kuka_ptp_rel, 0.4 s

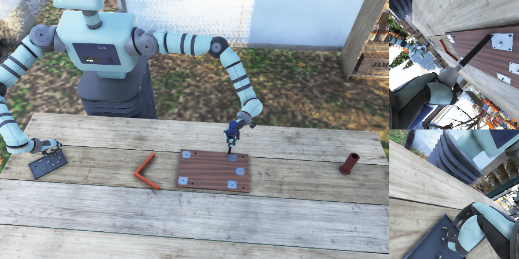R joints 66 50 -66 80 141 -98 -70, 462 -170 781, 0 0 -100, -72 70 0, 5, tips 15 27 90, 15 52 92, 6 37 62. L joints 30 99 -74 66 20 79 -64, 459 621 908, 98 10 -17, -7 99 16, 0, tips 31 -55 86, 17 -29 62, 5 -28 60. Torso joints 206. Base. Camera 1201 517 1905, -63 -5 -77, -7 100 0

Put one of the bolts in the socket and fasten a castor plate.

R: PTP_REL {A1 0.07, A2 -0.09, A3 -0.04, A4 -0.09, A5 0.01, A6 -0.03, A7 0.06}
R: GRIP(4.5)
L: PTP_REL {A1 0.21, A2 -0.59, A3 0.02, A4 -0.89, A5 -0.42, A6 0.18, A7 0.33}
